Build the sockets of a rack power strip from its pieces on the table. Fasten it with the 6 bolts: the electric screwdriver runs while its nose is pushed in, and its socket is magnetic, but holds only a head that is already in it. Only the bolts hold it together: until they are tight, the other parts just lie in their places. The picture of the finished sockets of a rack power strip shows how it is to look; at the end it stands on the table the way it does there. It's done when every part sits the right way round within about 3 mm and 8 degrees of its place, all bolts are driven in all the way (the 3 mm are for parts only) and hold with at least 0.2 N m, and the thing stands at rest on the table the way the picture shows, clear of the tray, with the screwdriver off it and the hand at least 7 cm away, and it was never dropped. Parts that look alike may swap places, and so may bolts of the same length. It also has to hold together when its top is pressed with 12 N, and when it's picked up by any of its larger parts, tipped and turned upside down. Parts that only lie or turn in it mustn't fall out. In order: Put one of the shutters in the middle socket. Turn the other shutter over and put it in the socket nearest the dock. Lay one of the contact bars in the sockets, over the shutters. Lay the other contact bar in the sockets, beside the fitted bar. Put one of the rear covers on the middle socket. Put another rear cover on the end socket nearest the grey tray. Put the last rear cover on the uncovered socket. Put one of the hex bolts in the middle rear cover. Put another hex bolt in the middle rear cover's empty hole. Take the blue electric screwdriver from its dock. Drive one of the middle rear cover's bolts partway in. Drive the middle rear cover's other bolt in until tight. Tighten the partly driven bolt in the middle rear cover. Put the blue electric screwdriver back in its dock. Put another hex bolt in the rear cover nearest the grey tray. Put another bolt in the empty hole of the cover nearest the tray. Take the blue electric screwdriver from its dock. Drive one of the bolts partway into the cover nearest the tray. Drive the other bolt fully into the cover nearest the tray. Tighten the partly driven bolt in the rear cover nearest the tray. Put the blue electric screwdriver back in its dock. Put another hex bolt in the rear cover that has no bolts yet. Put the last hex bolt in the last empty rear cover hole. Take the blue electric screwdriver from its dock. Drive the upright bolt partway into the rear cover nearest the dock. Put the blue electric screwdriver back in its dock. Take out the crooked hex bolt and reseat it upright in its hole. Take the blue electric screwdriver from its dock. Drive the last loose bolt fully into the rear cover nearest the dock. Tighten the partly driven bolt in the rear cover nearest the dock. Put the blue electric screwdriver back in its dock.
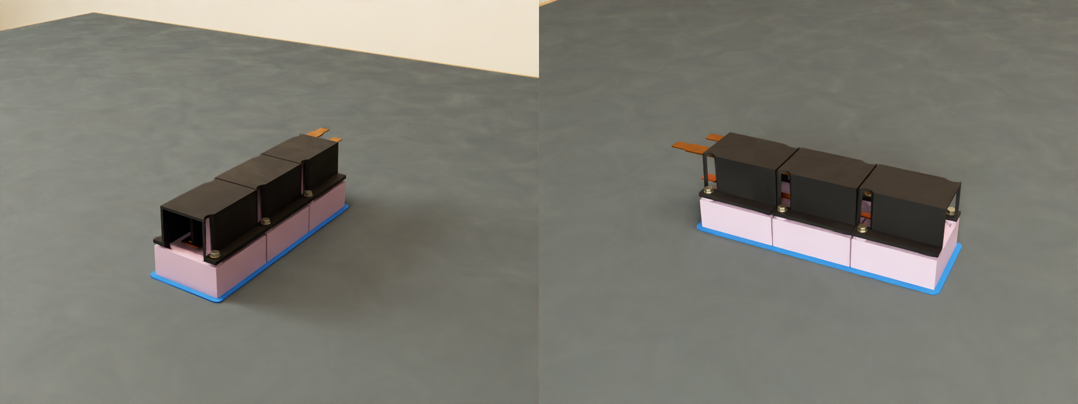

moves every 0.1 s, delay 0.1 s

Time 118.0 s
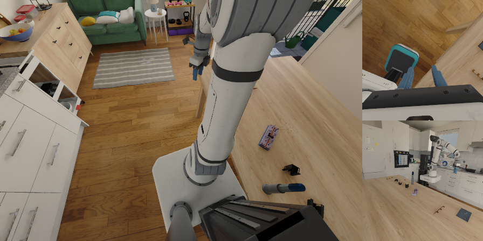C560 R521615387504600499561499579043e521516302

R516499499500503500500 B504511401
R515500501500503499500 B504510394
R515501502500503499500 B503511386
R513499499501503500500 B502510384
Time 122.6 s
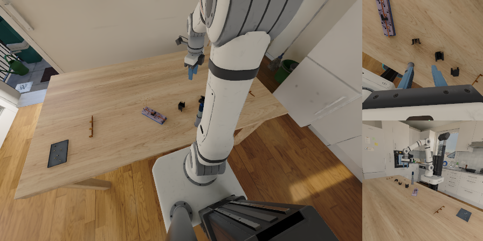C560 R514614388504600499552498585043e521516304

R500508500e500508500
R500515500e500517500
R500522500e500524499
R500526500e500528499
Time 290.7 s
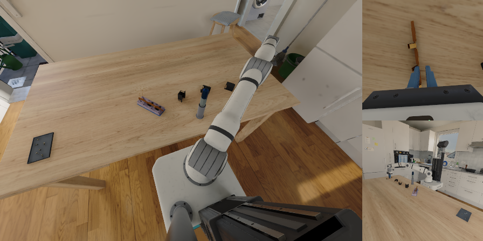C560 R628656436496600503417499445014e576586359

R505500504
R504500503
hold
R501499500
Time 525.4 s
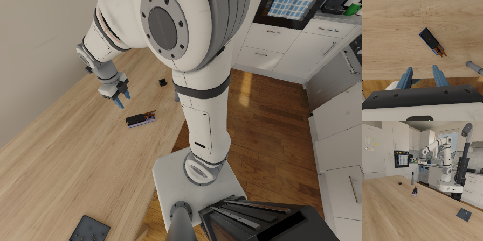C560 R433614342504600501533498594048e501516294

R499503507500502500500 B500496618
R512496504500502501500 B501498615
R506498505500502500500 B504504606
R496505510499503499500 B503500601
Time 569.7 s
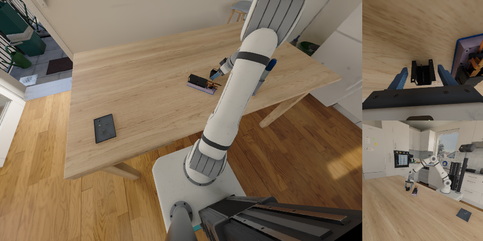C560 R557638418456583534437498423072e548533333

R509474493499500498500
R508475494496500496500
R503479497493500492495
R498486500489499487500
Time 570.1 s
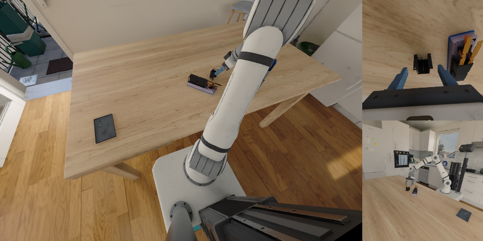C560 R560628415459586531436498423072e547529327

R495492503486499482495
R494497506484500480495
R493500506483501479500
R493501506483500478495
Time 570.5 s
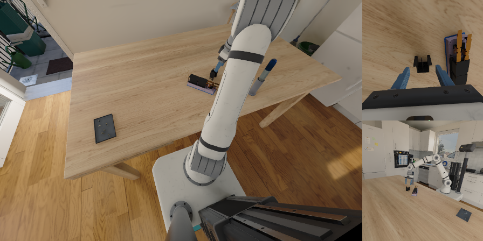C560 R558624417483598512436498423062e540528330

R493502506483500478500
R493502506483500478497
R493504506483500478500
R493505506483500478500
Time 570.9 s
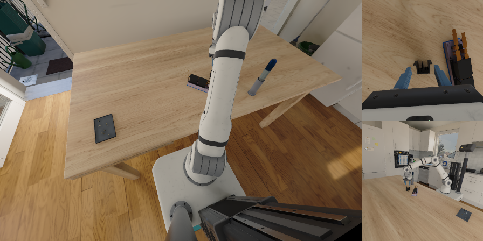C560 R555624420515598487436499423054e532535341

R493507507483500479500
R492507507483500479500
R492508506484500480500
R493508505485500481500
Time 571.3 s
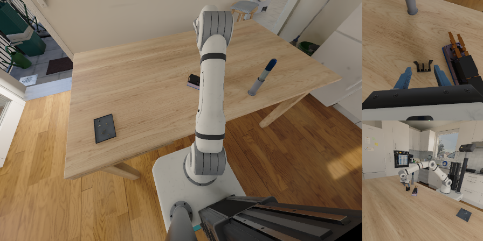C560 R551627423543583464436501424054e524548355

R495507503488500485500
R496506502492500490500
R497503501496500494500
R499501500
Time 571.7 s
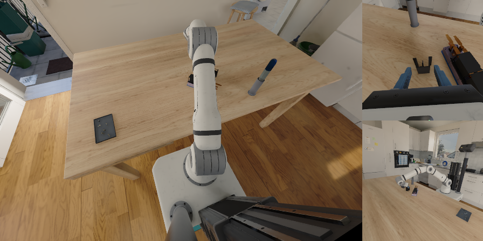C560 R548629425557567453435502424054e518562365

hold
hold
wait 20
R501501500
R502503499499500500500
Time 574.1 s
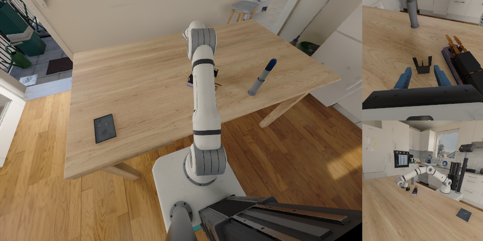C560 R548629425558566453436502424054e518563365

R503506498
R505510496
R506512494500500499500
R507513493
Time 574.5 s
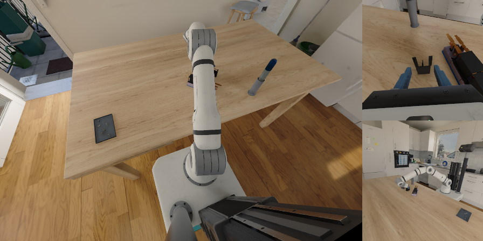C560 R550632424558566452436501424054e518564366

R506512494
R506510495
R505508496
R504506497
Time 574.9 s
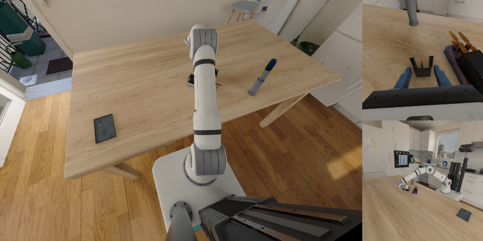C560 R552637421559565452436502424054e519563366

R503503498
hold
hold
R500500500500500500495
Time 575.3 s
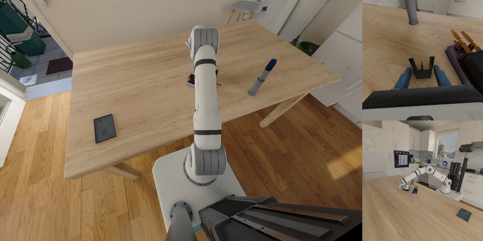C560 R554639421559565452436502424054e520563366

hold
hold
R500499499500500500495
hold
R500500500500500500495
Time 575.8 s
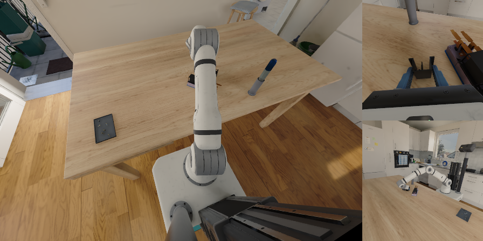C560 R554639420559565452436502424046e520563366

hold
R500500500500500500495
hold
R500500500500500500495
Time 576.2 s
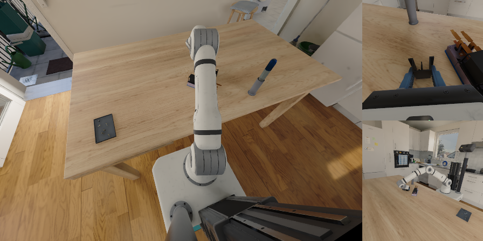C560 R554639421559565452436502424038e520563366

R500500500
R500499500500500500495
hold
hold
hold
hold
hold
R500500500500500500504
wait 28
R500498499
R500496499
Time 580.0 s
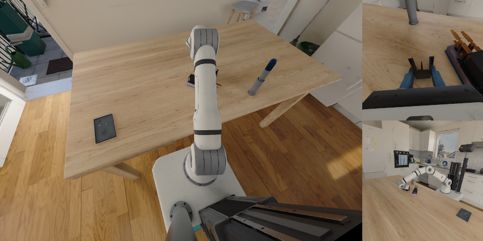C560 R553639421559565452436502424037e520563366

R500492499500500501500
R500488498501500502500
R500484494504500506500
R500482491508499511500
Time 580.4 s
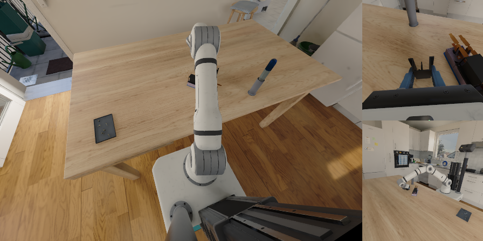C560 R553635420557567453436501423037e520561364

R500482487511498516500
R499484485513498520500
R498487483515498523500
R498488482516498524500
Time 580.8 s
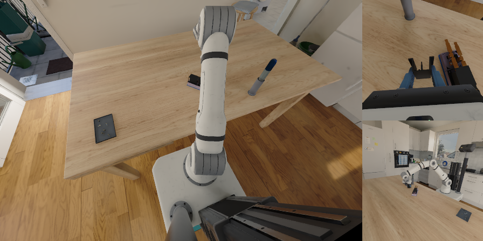C560 R554629414540586467438498422037e524545352

R498489482516498524500
R498490482515498523500
R498492482515497523500
R497492482515497524500
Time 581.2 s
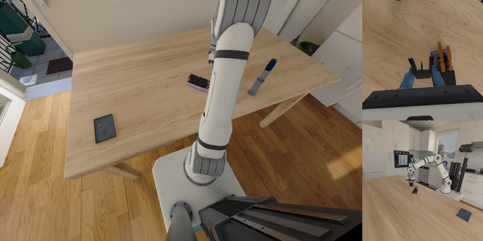C560 R553625406508599489442496419037e531529333

R497492482516498524500
R497493482516498524500
R497495482515498523500
R497497482515497523500
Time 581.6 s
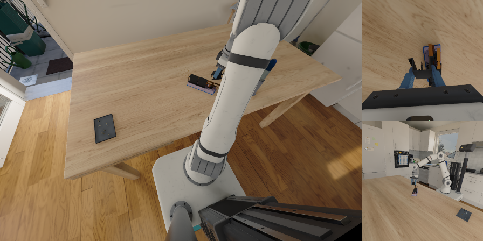C560 R552623398474596512446496416037e536521318

R497499483515497522500
R498502484513498520500
R498505488510498516500
R498507492507498510500
